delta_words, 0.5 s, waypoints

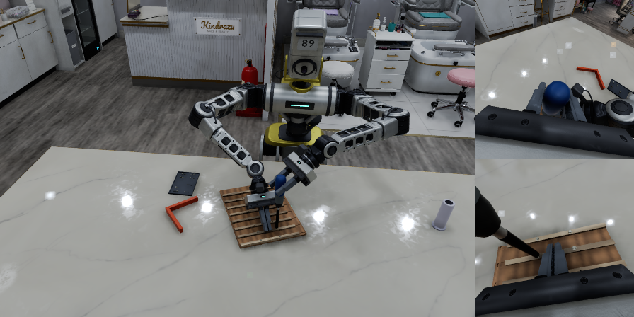R 106 908 902, 19 68 -71, -96 0 -27, 2. L 126 732 904, -77 53 -36, -42 0 91, 34. Base. Camera 940, 0 57 82, 100 0 0

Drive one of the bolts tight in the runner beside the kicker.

R left 1 down 4 away 1 tipaway 1 open 4 L left 2 away 2 tipaway 0 close 34 B500500500
